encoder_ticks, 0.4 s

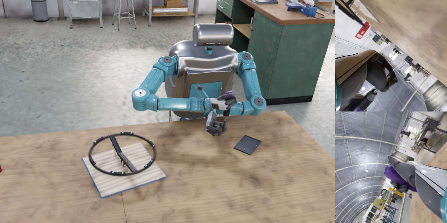R joints 88 43 -80 115 127 26 49, 574 -6 329, 2 92 39, 100 -4 5, 0, tips 67 95 78, 21 30 76, 5 28 63. L joints 75 1 -90 101 -27 -91 -12, 581 -56 131, 88 48 3, -48 87 12, 0, tips 20 -40 106, 19 -53 107, 7 -45 62. Torso joints 158. Base. Camera 1848 -733 1093, -82 25 -52, 26 97 5
3048,2543,1141,3358,3489,2347,2600,0,67,95,78,21,30,76,5,28,63,2907,2062,1027,3203,1737,1012,1911,0,20,-40,106,19,-53,107,7,-45,62,158,0,0,2048

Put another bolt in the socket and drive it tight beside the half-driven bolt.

3066,2549,1142,3362,3516,2344,2594,0,64,95,80,22,31,66,6,33,57,2908,2062,1030,3206,1739,1010,1909,0,19,-43,105,20,-50,105,7,-45,62,158,0,0,2048
